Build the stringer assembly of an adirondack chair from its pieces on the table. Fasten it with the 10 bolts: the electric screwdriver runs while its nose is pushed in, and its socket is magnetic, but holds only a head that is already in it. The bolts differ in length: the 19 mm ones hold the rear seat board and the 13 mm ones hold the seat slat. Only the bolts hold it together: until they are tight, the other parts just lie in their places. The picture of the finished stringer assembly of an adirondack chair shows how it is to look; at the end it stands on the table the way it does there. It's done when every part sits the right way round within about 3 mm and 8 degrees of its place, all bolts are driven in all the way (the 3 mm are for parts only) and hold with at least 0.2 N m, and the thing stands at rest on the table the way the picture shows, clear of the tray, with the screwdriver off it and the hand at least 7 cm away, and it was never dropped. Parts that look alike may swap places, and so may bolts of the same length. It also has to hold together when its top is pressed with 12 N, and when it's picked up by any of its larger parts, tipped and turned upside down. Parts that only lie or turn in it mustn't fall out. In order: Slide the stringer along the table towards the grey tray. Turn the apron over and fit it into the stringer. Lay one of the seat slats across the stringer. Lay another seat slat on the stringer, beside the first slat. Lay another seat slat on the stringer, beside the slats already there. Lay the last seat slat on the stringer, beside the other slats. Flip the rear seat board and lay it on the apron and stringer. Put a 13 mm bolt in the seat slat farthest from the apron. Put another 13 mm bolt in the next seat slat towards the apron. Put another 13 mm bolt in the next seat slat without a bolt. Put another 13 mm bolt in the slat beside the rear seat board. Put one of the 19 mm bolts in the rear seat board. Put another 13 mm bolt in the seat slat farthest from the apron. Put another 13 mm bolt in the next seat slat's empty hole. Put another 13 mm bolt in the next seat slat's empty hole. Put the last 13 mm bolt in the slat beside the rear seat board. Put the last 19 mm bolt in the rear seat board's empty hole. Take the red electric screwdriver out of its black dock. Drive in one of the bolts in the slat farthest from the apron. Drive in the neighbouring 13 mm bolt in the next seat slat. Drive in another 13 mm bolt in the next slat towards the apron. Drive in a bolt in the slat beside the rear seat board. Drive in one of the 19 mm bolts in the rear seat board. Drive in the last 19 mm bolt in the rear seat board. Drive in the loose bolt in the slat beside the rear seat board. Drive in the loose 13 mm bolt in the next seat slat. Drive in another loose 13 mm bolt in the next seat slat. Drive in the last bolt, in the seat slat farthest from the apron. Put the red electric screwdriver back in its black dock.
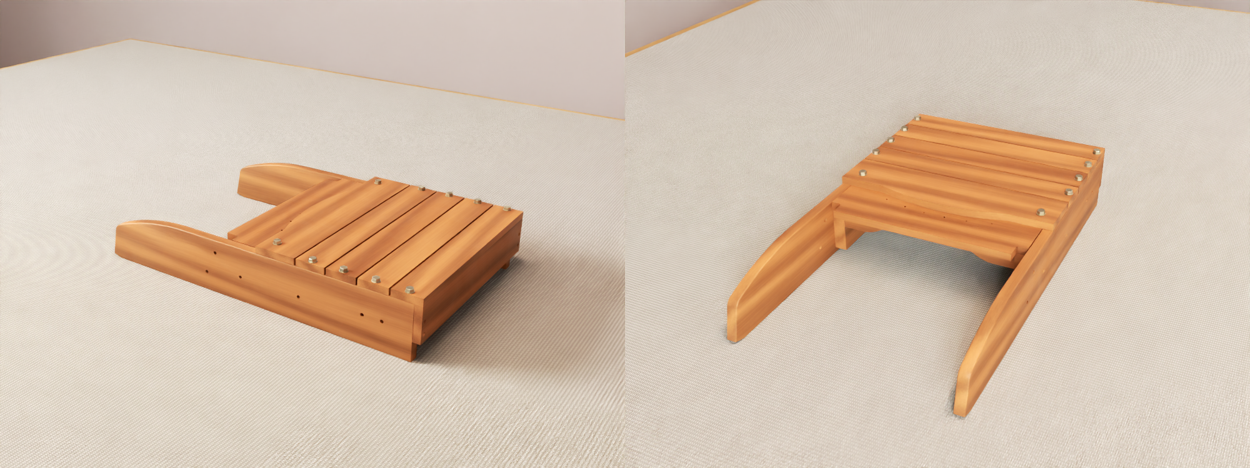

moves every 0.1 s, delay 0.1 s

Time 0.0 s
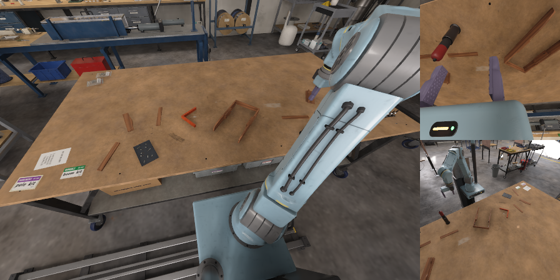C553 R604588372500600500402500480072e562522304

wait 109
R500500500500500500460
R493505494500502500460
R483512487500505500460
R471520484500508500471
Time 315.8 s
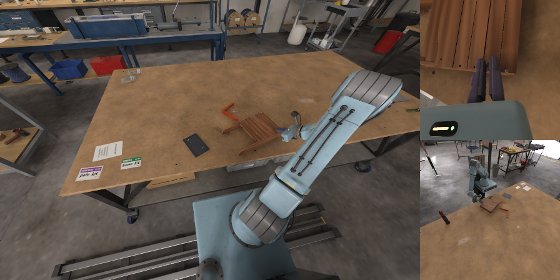C553 R596650386445556562574500567006e594551327

R500501501
R499501502
R500501501503500502500
R501500500507500506500
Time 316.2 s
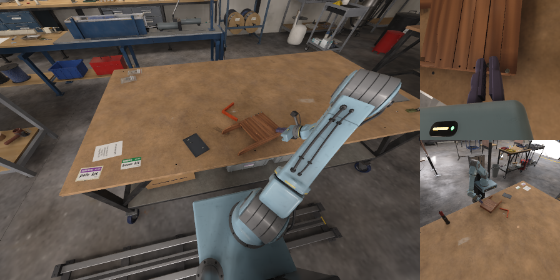C553 R596650386445556562574500567006e594551327

R501500499509500508500
R501500499510500508500
R501500499510500508500
R502500499509500508500
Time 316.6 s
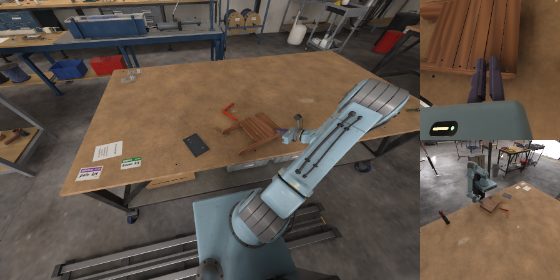C553 R596650386439541568575500567006e601555325

R502500499509500508500
R501500499508500507500
R501501499505500504500
hold
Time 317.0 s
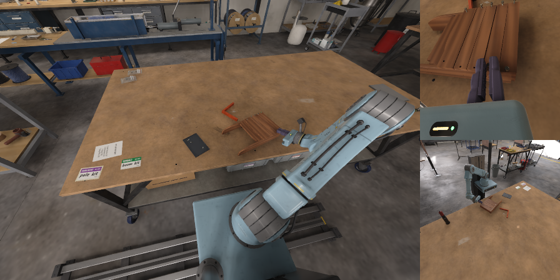C553 R597650385435525572574500567006e609562322

hold
hold
R500499500500500500514
R500499500500500500505
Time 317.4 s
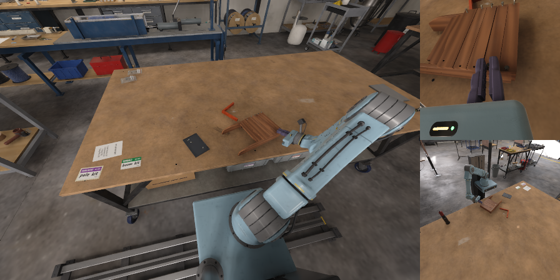C553 R597650385435525572574500567006e610563321

R500500500
hold
hold
hold
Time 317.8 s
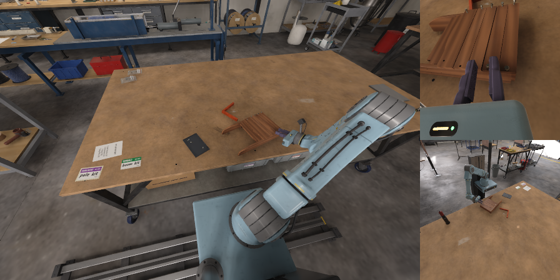C553 R597650385435525572574500567020e610563321

hold
hold
hold
R501498500
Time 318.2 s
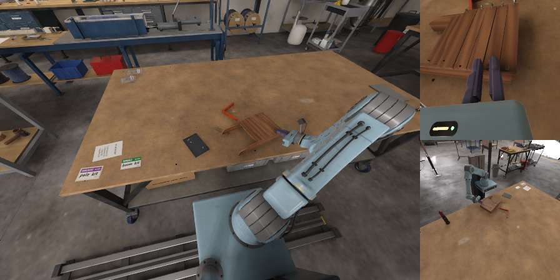C553 R597650385435525572574500567011e610563321

R502495500
R499491496
R495488492
R492489488
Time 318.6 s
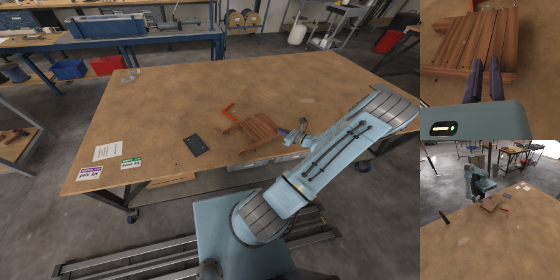C553 R597647384435525572574500567011e609561320

R490492487
R492496491
R496499496
hold
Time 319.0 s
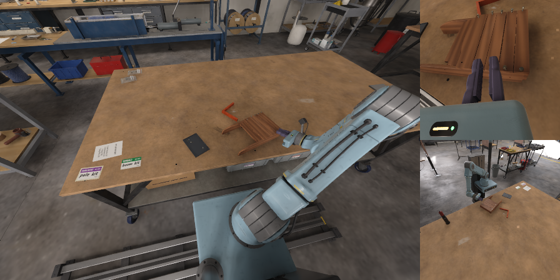C553 R593644380435525572574499567011e607556317

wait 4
R499500500
R490501500497498498500
R476502500494496495500
R462502499492493492500
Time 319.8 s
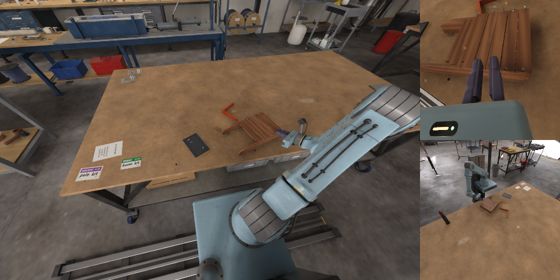C553 R592644379435526571574500568011e606555318

R455503498490491490500
R451504498489490488500e461478514
R449504499489490488500
R450505498490489487500
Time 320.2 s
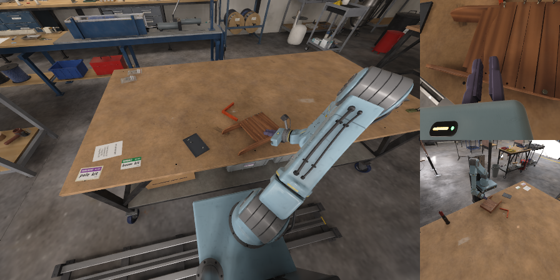C553 R573646379432545558565500576011e592547324

R451506498491489487500
R452505498491490487500
R453504499491490486500
R452504499492490485500
